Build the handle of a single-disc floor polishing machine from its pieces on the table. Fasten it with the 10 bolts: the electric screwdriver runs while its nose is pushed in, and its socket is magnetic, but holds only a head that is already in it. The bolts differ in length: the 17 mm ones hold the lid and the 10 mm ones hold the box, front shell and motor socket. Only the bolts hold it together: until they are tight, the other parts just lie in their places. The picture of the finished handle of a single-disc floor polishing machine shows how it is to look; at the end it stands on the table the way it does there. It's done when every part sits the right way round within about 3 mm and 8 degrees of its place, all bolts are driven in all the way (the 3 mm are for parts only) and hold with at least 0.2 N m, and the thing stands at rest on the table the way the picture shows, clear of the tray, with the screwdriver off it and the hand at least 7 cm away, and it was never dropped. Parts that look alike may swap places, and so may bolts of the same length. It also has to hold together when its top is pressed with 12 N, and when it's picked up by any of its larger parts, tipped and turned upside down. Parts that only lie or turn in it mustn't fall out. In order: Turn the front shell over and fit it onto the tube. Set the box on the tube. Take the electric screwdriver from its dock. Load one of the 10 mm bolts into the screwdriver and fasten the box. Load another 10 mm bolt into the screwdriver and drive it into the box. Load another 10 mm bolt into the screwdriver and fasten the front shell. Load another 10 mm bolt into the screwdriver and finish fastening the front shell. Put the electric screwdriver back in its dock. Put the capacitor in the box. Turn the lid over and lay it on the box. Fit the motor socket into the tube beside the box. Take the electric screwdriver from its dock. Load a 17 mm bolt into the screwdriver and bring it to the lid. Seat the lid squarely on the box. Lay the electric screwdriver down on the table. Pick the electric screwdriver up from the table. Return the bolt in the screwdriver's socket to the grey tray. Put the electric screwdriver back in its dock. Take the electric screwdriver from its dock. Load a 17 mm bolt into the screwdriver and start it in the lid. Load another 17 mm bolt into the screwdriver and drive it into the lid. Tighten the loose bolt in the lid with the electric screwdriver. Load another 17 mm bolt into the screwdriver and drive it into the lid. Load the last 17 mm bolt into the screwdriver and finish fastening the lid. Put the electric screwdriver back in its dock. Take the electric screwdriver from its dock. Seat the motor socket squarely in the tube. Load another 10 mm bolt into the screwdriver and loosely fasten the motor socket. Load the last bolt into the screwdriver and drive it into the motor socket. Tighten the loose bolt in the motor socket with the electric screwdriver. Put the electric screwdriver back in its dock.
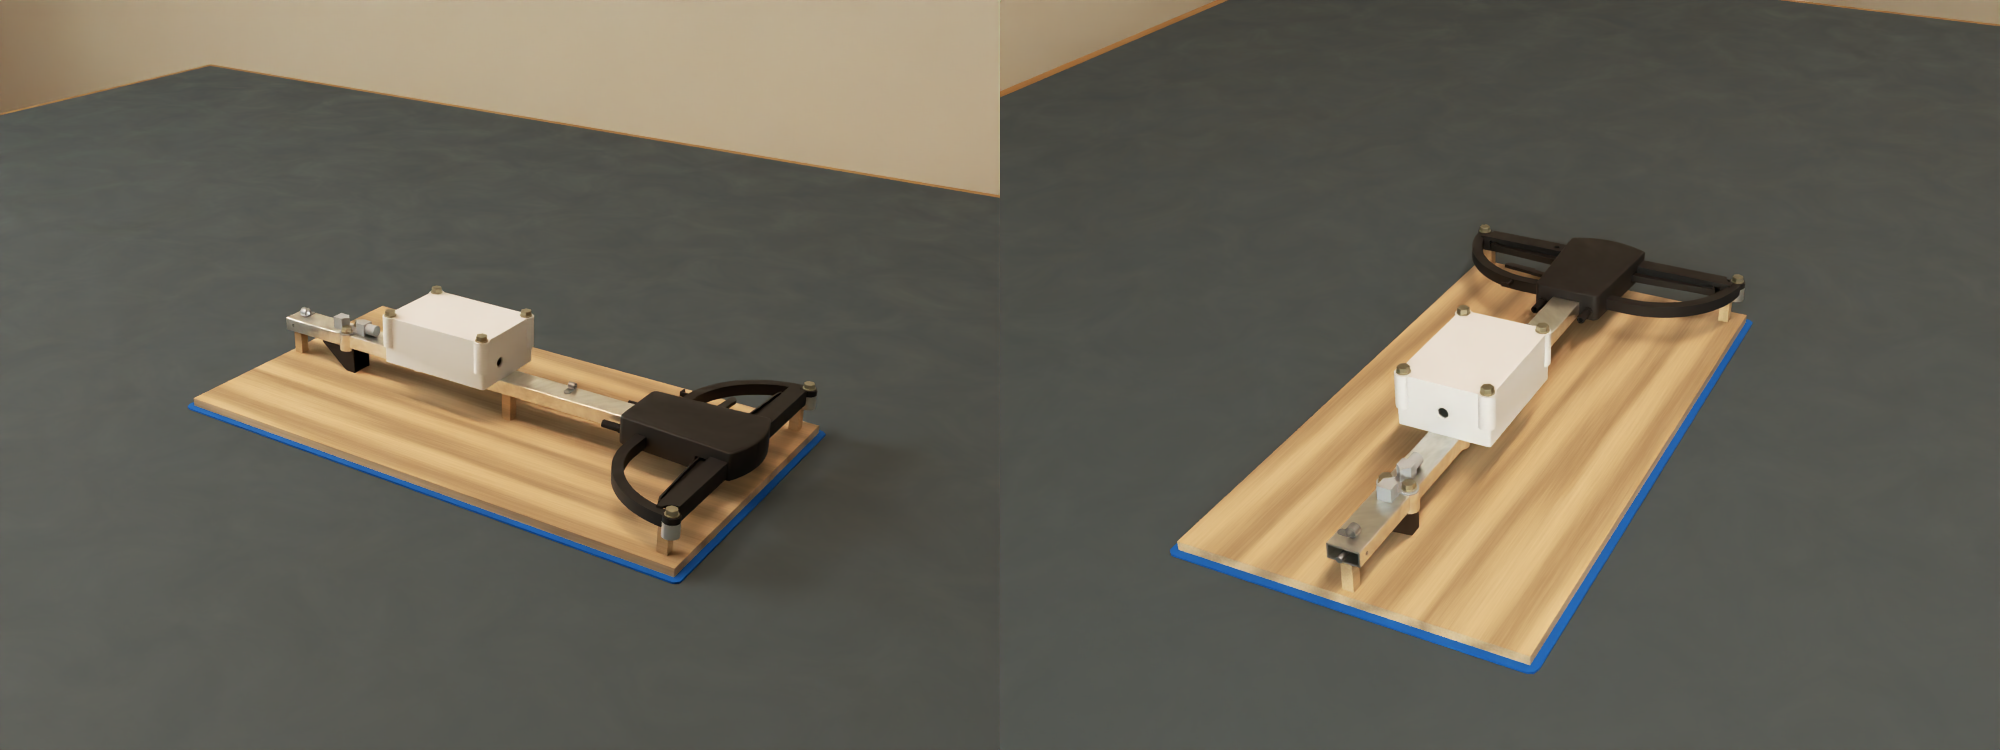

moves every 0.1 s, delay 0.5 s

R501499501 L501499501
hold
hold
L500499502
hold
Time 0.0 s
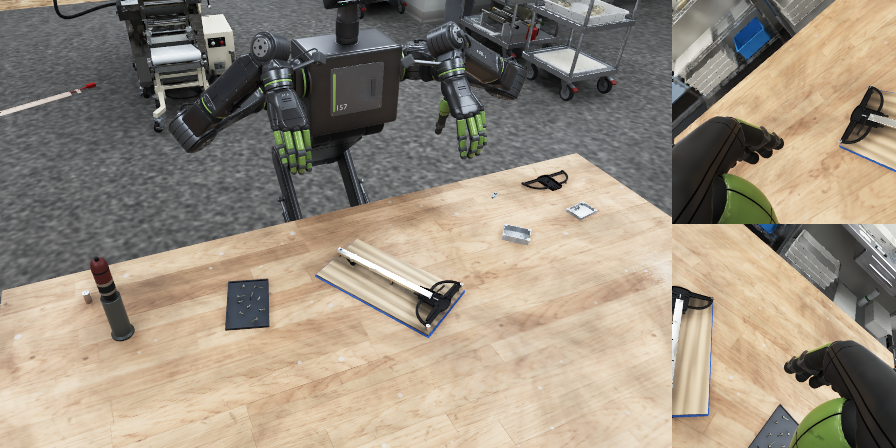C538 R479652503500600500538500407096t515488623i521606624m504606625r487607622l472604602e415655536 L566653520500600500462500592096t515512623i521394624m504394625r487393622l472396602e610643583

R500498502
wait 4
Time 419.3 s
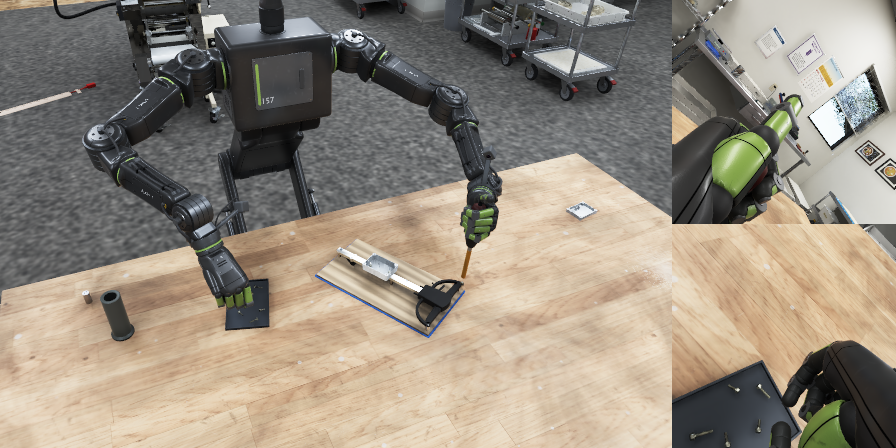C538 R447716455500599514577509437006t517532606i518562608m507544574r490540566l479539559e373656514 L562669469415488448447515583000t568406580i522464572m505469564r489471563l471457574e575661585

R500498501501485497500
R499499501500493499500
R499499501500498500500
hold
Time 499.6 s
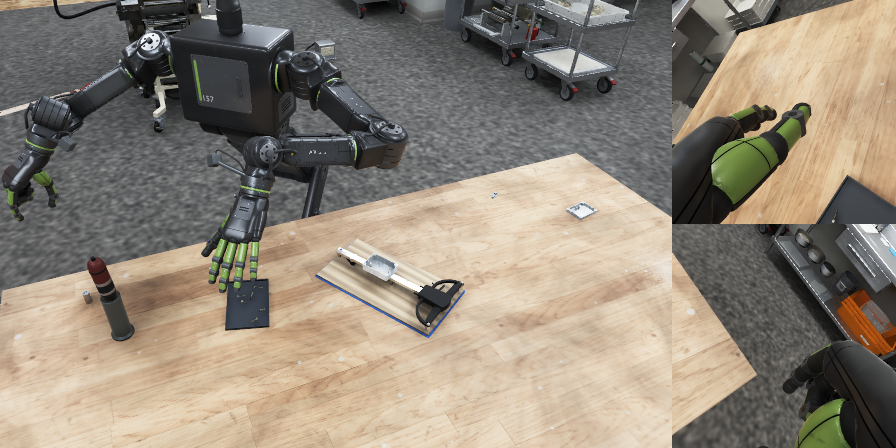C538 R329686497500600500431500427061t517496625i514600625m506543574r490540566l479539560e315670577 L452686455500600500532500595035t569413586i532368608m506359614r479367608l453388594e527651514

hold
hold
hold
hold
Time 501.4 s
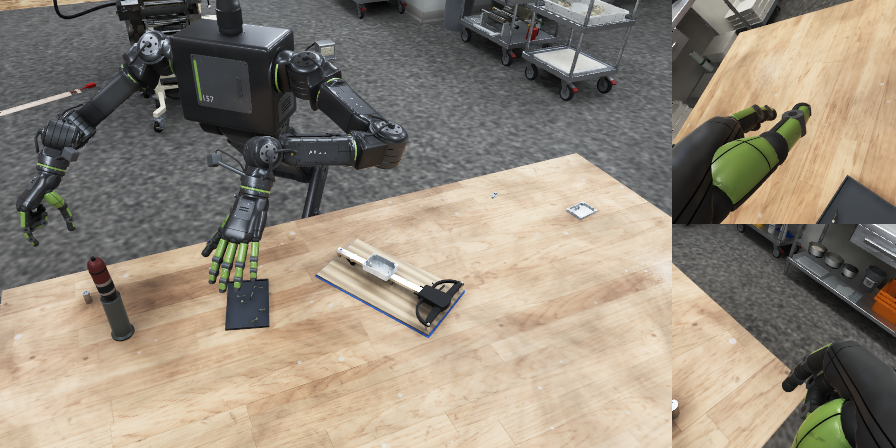C538 R341700484527592470428499431040t515507624i515582625m506543574r490540566l479539560e322687584 L452686455500600500532500595035t569413586i532368608m506359614r479367608l453388594e527651514

R501505499t502518495i503478494m500500497r500500497l500500497
R500502501t503526491i504473490m500500497l501500497
Rt499497501i498509502m500500501r500500501l500500501
Ri497519506l500500502
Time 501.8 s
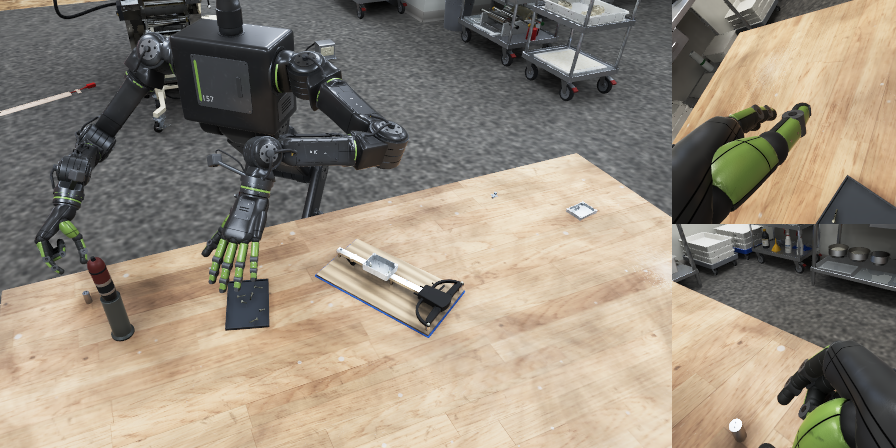C538 R350713474545574450426500433021t515521625i516570625m506543574r490540566l479539560e331697588 L452686455500600500532500595035t569413586i532368608m506359614r479367608l453388594e527651514

hold
Rm500500501
Ri499501500
hold
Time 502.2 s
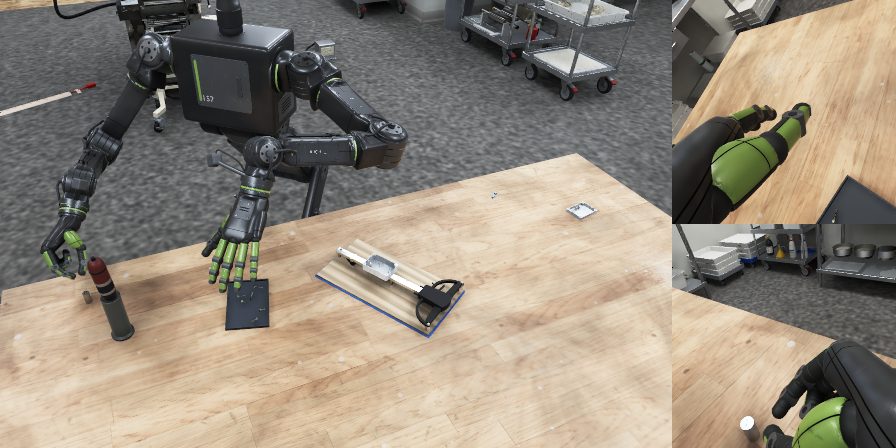C538 R351715473547571447425500433000t517539620i519550620m506543571r490540563l479539557e332699589 L452686455500600500532500595035t569413586i532368608m506359614r479367608l453388594e527651514

hold
hold
hold
hold
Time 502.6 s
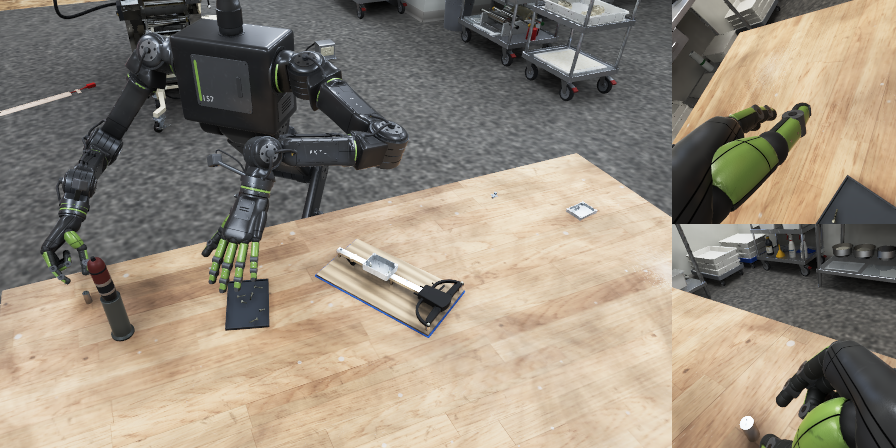C538 R351715473547571447425500433015t515525624i515568626m506543574r490540566l479539559e332699589 L452686455500600500532500595035t569413586i532368608m506359614r479367608l453388594e527651514

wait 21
R500499500
R502501499500501500500
R505504497500503500500
R508508494500504500500
R510510492500505500500e513508491
R510510492
R508510493500502500500
R506508494 L499498501
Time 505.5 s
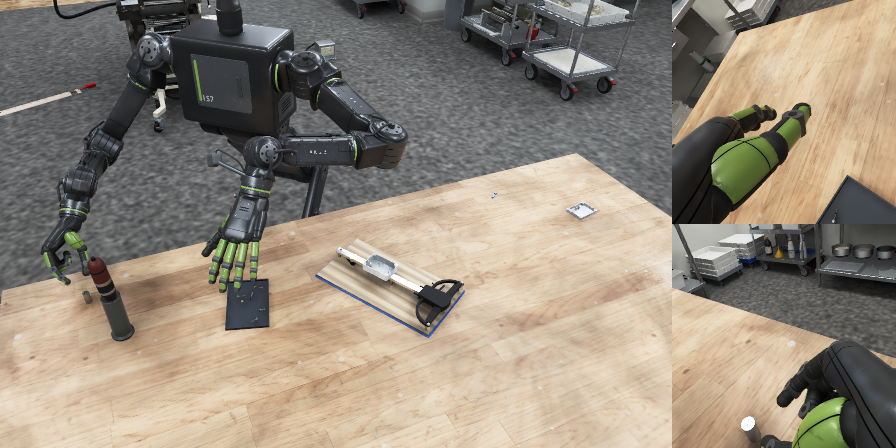C538 R352716472546571446424500435016t515525624i515568626m506543574r490540566l479539559e334699588 L452686455500600500532500595035t569413586i532368608m506359614r479367608l453388594e527651514

R505508495
R503506496
R502503498
R501501500
